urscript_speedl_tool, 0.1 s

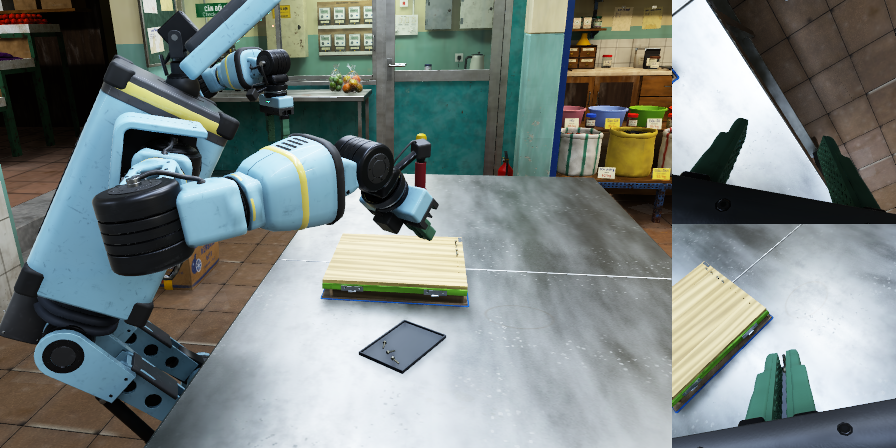R 140 328 867, 53 69 49, 68 0 -73, 6. L -172 295 1551, 0 100 0, -59 0 81, 66. Base. Camera 563, -1 34 94, 100 3 0

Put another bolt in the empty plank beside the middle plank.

speedl(in_tool([0.039, 0.013, 0.084, 0.21, -0.26, -0.22]), a=5) # right
rq_move(255) # right
speedl(in_tool([0.000, 0.000, 0.000, 0.00, 0.00, 0.00]), a=5) # left
rq_move(101) # left
set_base([0.000, 0.000, 0.00])
